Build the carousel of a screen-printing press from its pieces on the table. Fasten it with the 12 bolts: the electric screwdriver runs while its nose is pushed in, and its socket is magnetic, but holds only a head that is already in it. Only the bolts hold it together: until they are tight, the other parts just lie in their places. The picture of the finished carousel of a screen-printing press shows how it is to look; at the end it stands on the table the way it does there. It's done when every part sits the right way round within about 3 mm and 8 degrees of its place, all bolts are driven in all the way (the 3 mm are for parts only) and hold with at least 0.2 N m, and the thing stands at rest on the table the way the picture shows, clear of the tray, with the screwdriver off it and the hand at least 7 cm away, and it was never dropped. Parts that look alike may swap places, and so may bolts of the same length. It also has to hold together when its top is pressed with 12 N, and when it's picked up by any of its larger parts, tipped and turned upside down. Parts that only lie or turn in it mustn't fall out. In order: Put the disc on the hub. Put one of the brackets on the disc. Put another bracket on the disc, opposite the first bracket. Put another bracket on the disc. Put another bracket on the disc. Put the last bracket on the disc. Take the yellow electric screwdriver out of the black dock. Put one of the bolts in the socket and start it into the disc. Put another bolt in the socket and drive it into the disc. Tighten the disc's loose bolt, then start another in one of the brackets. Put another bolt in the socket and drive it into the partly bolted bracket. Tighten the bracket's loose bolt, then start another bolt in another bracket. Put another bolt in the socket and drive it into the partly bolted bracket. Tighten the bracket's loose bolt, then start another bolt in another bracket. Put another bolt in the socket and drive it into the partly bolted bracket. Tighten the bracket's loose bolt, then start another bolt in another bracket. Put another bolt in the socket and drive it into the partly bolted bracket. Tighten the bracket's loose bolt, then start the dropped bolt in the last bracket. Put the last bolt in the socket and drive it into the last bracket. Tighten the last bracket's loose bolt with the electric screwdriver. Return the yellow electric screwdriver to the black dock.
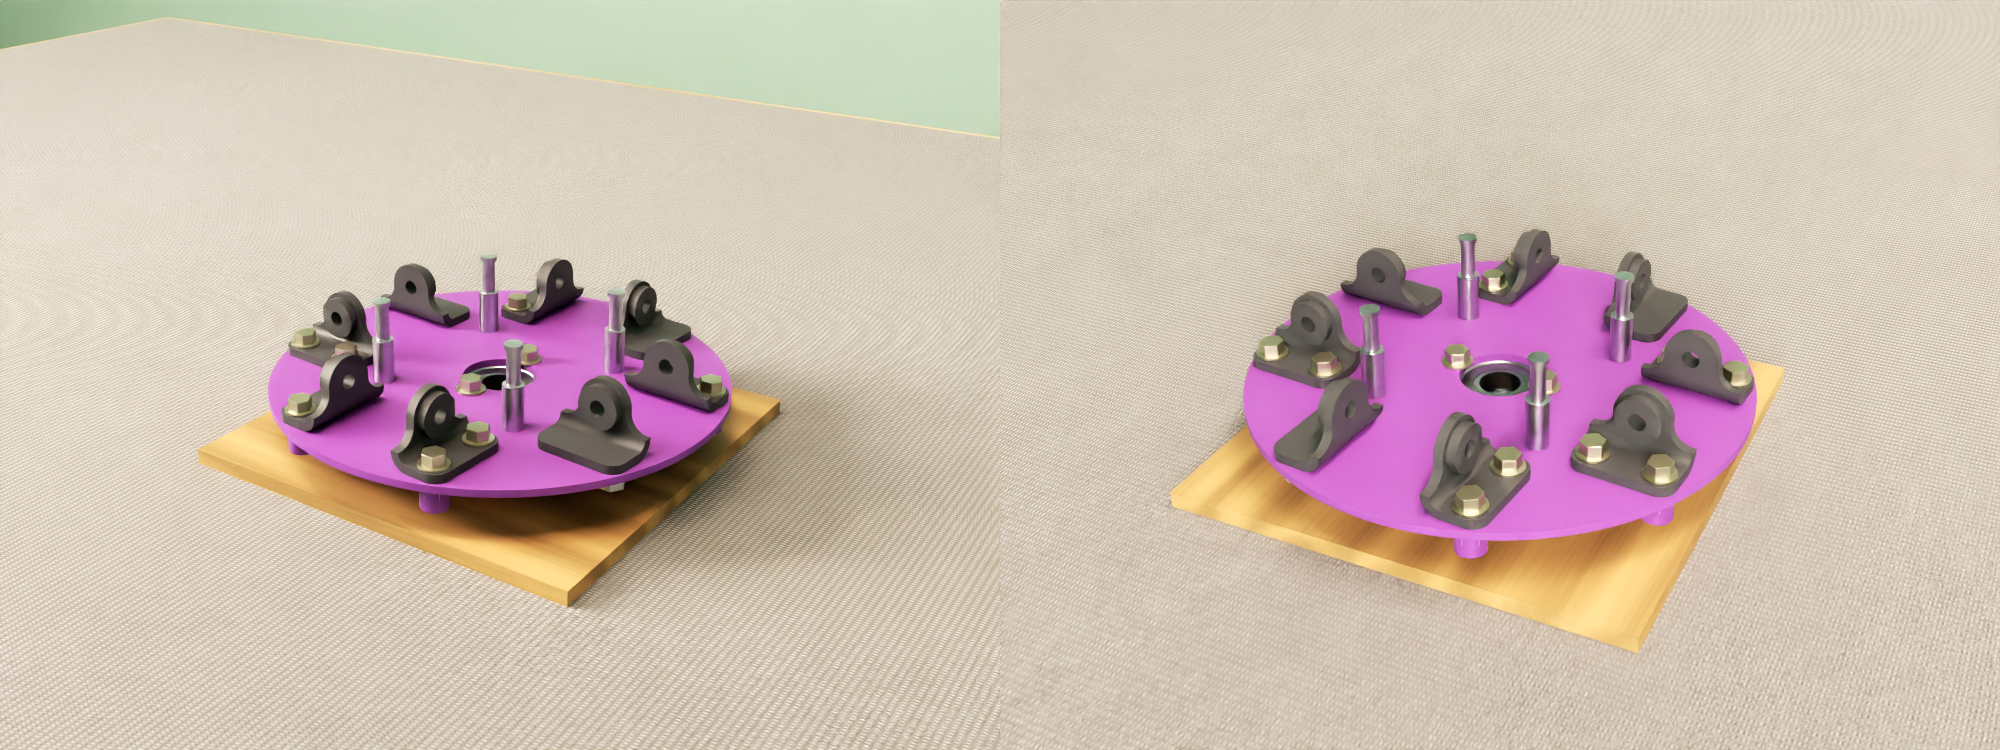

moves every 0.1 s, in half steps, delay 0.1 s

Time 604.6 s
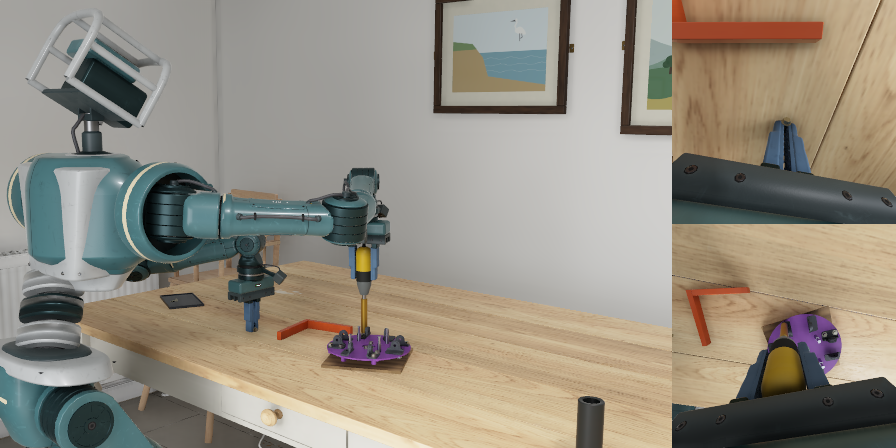C508 R518596694500600502595500468036e506551619 L452635728500600500432500427004e378593737

R500514500
R500514500
R500514500
hold
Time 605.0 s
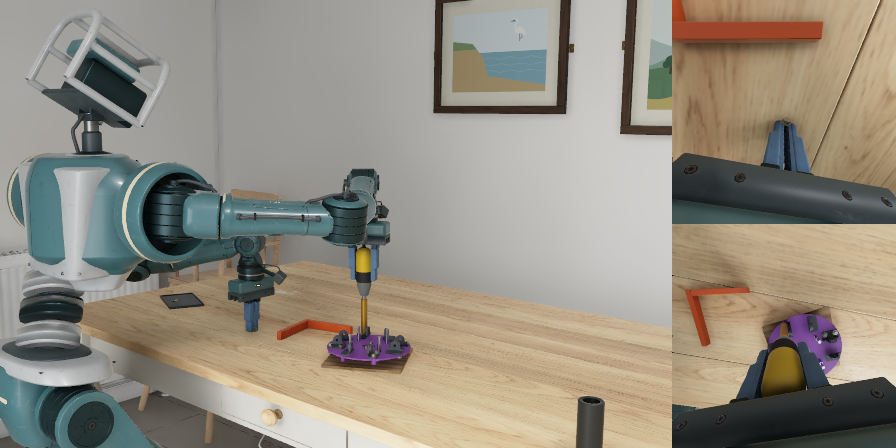C508 R518596694501600502595500468036e506551619 L452635728500600500432500427004e378593737

R500516500
hold
hold
R502516499
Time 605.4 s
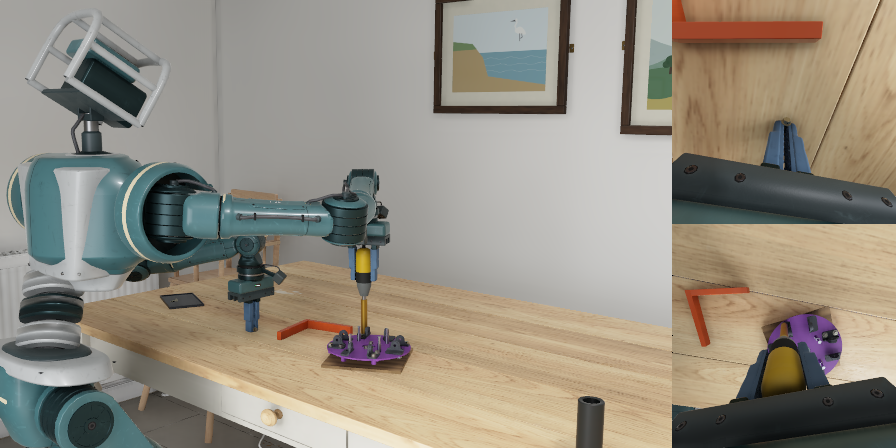C508 R518596694501600502595500468036e506551620 L452635728500600500432500427004e378593737

hold
hold
R500516500
hold
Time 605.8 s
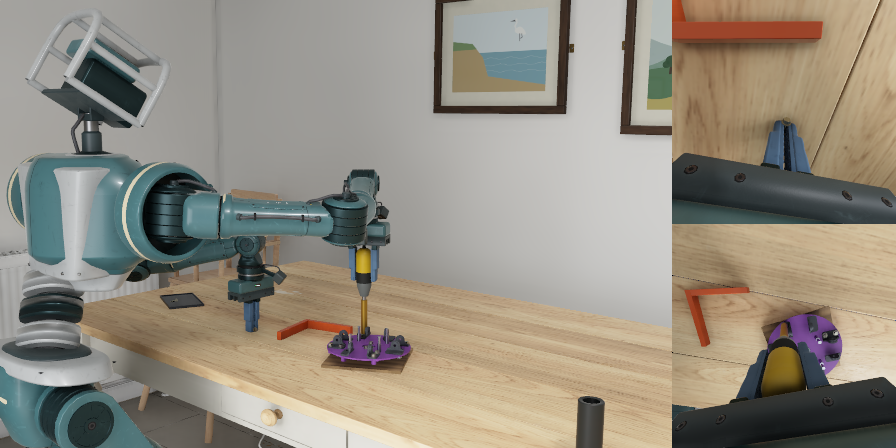C508 R518596694500600502595500468036e506551620 L452635728500600500432500427004e378593737

R500516500
hold
R502516499
hold
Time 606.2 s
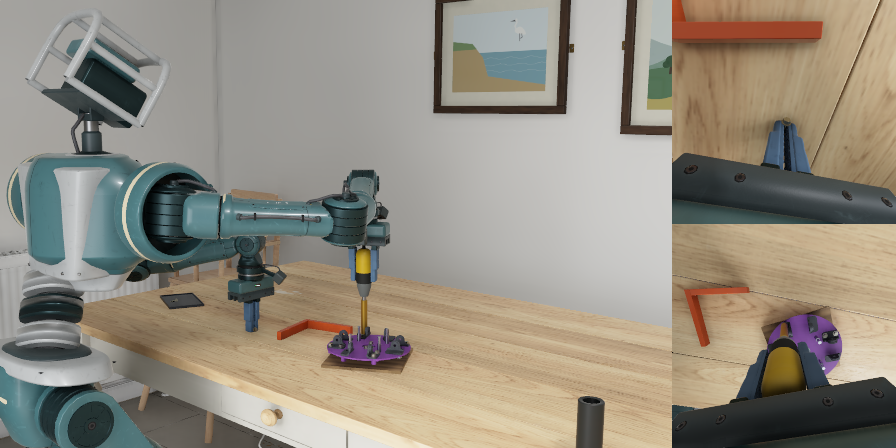C508 R518596694500600502595500468036e506551620 L452635728500600500432500427004e378593737

hold
hold
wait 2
Re498526501
hold
